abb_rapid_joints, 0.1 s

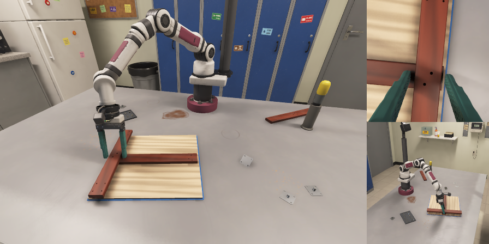R joints 26 58 72 3 47 114, 512 -205 34, 25 7 -97, 29 -96 0, 54. Camera 867 158 434, -81 -26 -52, -29 96 -2
MoveAbsJ [26.2,57.6,72.3,3.5,46.6,113.8], vmax, fine, tool0;
g_MoveTo 54.0;

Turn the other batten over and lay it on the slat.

MoveAbsJ [26.2,56.8,72.4,3.1,47.3,113.8], vmax, fine, tool0;
